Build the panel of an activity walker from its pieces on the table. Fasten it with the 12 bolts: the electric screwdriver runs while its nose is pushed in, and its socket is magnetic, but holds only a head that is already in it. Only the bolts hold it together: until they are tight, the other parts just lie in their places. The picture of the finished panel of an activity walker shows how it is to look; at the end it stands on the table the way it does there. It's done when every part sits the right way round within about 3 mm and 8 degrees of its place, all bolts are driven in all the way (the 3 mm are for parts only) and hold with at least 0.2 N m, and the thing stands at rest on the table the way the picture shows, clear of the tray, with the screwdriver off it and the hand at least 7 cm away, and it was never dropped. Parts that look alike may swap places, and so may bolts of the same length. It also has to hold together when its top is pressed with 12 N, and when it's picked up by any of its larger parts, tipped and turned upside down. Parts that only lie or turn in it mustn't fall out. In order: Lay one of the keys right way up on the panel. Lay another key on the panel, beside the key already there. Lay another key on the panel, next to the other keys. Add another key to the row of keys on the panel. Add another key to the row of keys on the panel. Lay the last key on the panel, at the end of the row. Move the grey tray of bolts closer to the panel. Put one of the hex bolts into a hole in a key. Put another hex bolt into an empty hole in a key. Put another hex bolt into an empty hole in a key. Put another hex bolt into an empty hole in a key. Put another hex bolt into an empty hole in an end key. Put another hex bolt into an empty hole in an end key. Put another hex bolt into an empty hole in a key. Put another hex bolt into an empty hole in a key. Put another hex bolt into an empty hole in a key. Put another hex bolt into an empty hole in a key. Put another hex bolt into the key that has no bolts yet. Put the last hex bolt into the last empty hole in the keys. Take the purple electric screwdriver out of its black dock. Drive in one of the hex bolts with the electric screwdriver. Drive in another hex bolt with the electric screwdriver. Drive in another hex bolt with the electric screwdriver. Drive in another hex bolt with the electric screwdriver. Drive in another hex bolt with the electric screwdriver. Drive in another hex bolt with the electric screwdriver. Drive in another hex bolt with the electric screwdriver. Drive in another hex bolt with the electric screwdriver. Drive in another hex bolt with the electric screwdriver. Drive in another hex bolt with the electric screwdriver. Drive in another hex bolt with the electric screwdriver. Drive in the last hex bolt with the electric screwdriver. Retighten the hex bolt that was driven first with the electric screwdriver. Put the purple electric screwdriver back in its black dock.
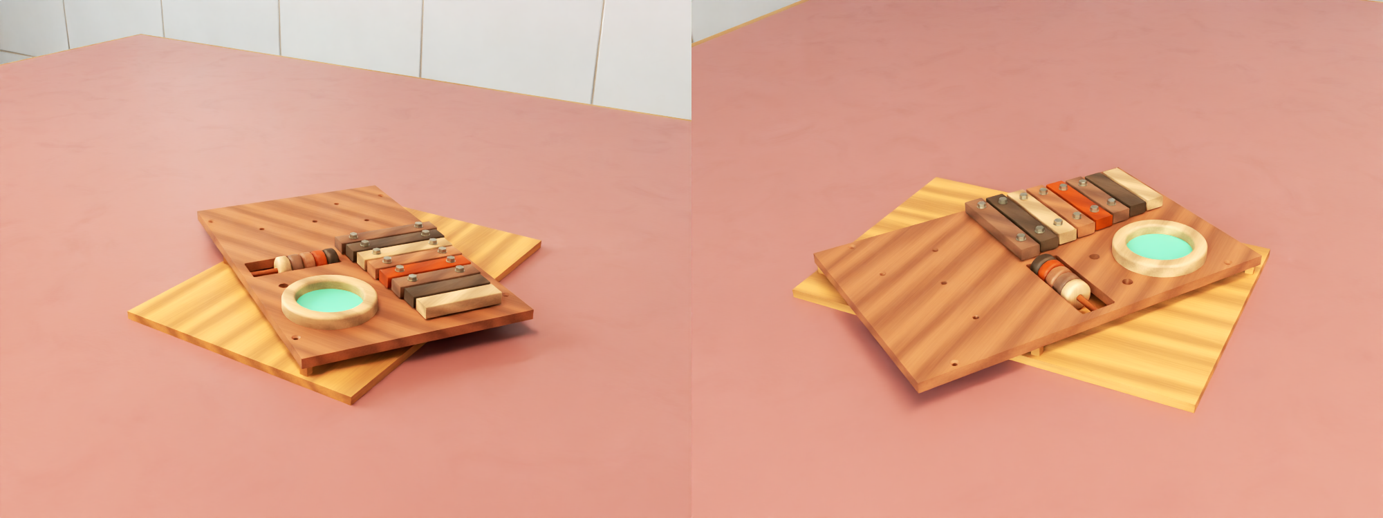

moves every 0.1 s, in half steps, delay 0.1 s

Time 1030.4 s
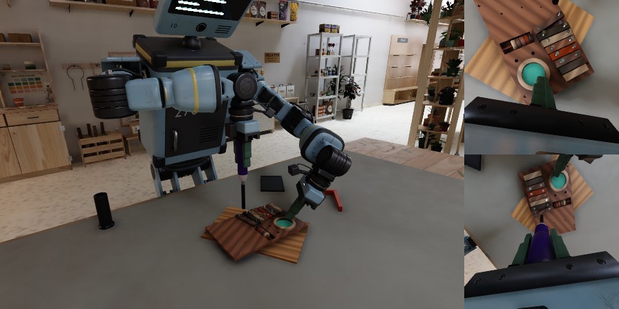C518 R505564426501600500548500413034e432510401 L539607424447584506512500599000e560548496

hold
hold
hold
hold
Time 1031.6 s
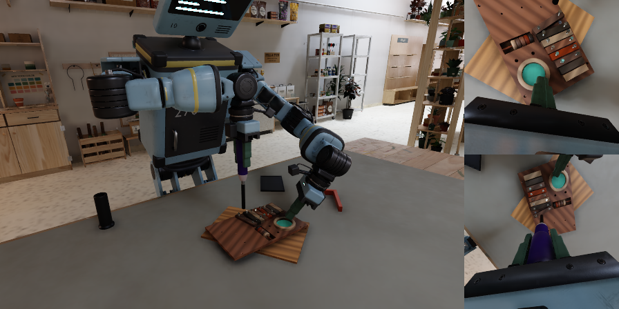C518 R505564426501600500548500413034e432510401 L539607424447584506512500599000e560548496

hold
hold
hold
hold
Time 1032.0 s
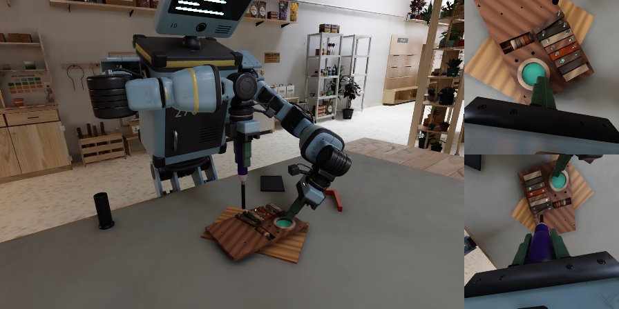C518 R505564426501600500548500413034e432510401 L539607424447584506512500599000e560548496

hold
hold
hold
hold
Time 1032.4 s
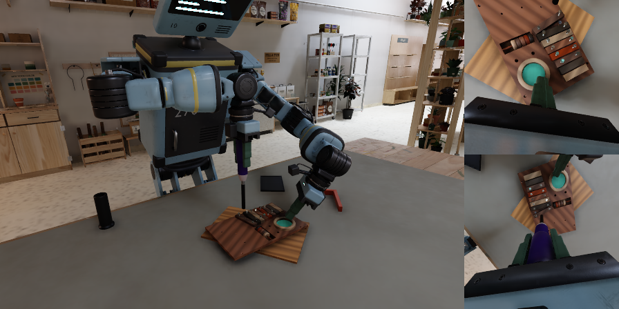C518 R505564426501600500548500413034e432510401 L539607424447584506512500599000e560548496

hold
hold
hold
hold
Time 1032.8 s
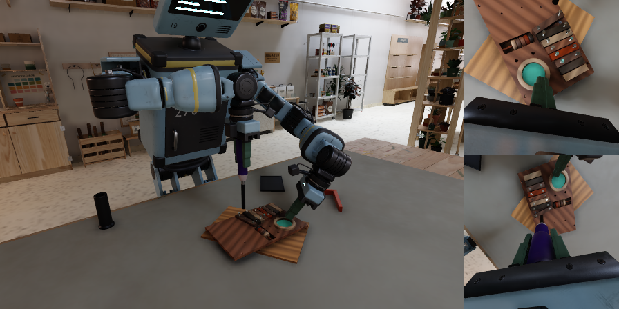C518 R505564426501600500548500413034e432510401 L539607424447584506512500599000e560548496

hold
hold
hold
hold
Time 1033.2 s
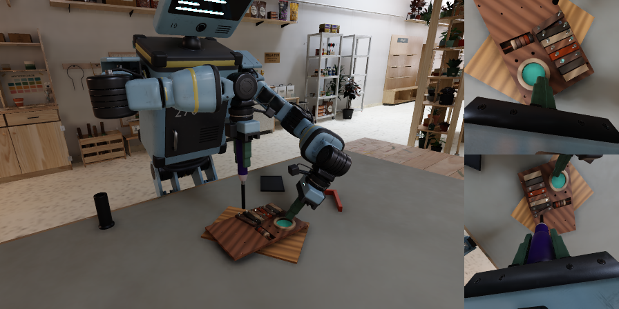C518 R505564426501600500548500413034e432510401 L539607424447584506512500599000e560548496

hold
hold
hold
hold
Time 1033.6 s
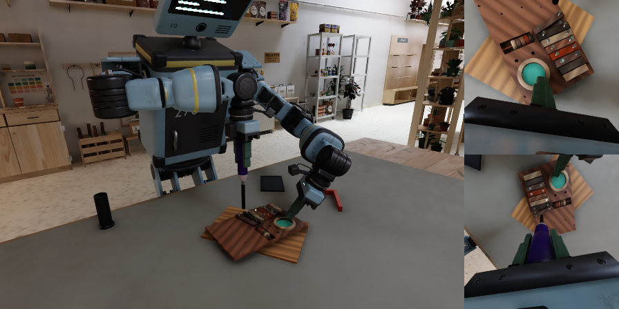C518 R505564426501600500548500413034e432510401 L539607424447584506512500599000e560548496

hold
hold
hold
hold
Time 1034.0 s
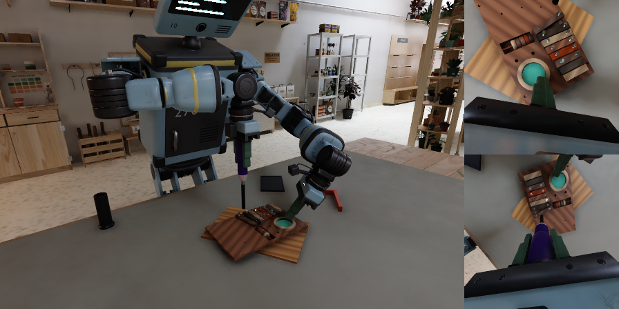C518 R505564426501600500548500413034e432510401 L539607424447584506512500599000e560548496

hold
hold
hold
hold
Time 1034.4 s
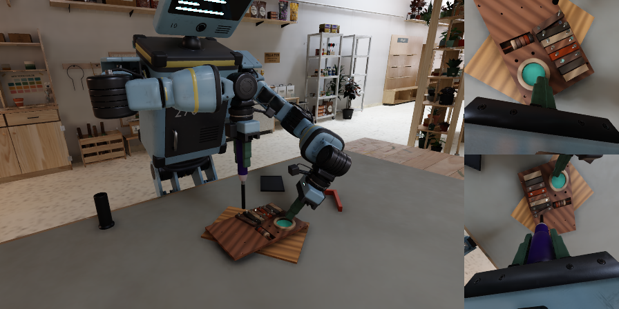C518 R505564426501600500548500413034e432510401 L539607424447584506512500599000e560548496

hold
hold
hold
hold
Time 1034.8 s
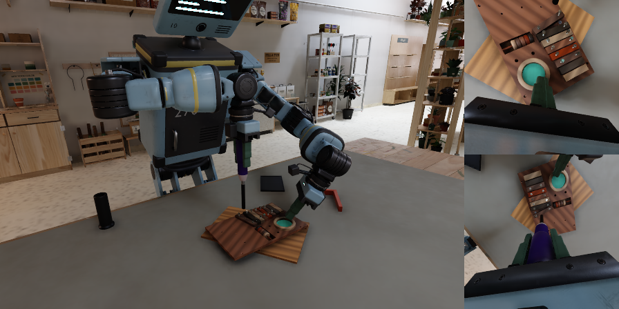C518 R505564426501600500548500413034e432510401 L539607424447584506512500599000e560548496

hold
hold
hold
hold
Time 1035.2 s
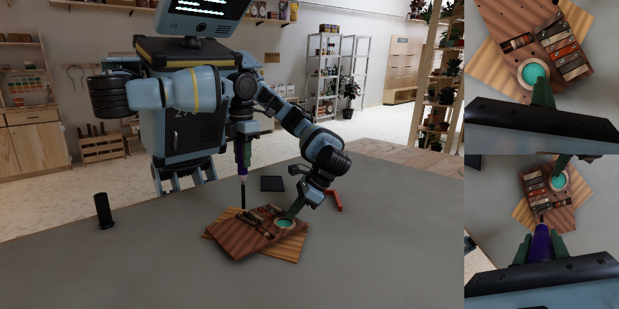C518 R505564426501600500548500413034e432510401 L539607424447584506512500599000e560548496

hold
hold
hold
hold
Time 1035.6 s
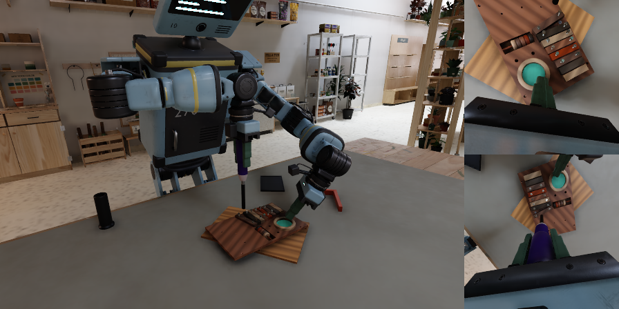C518 R505564426501600500548500413034e432510401 L539607424447584506512500599000e560548496

hold
hold
hold
hold
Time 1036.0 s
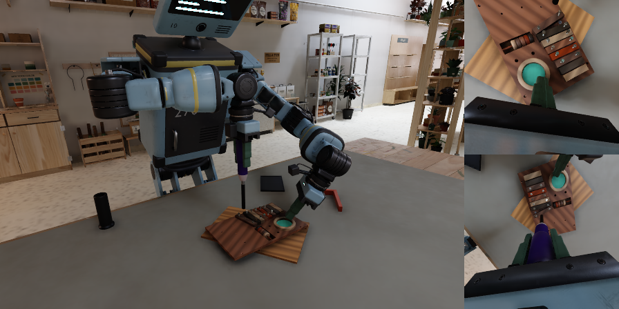C518 R505564426501600500548500413034e432510401 L539607424447584506512500599000e560548496

hold
hold
hold
hold
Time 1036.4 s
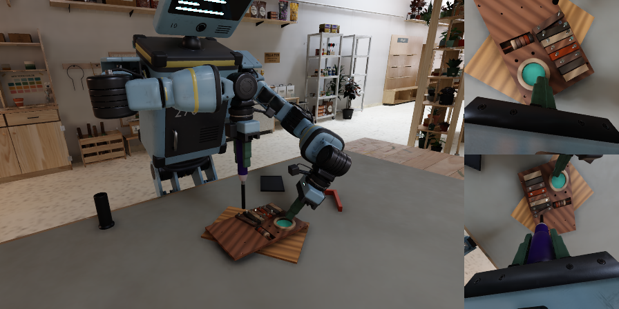C518 R505564426501600500548500413034e432510401 L539607424447584506512500599000e560548496

hold
hold
hold
hold
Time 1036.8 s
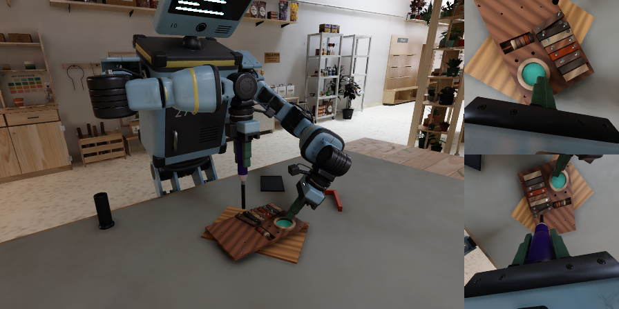C518 R505564426501600500548500413034e432510401 L539607424447584506512500599000e560548496

hold
hold
hold
hold
